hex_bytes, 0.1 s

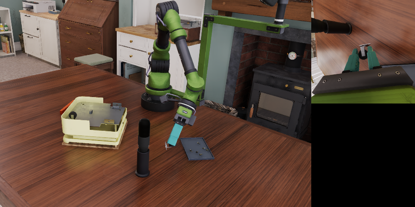R 84 538 909, -35 80 -49, 3 53 85, 26. Camera 1362, 2 40 92, 100 -5 0

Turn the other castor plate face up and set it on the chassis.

8037F87F78048328E1FFB
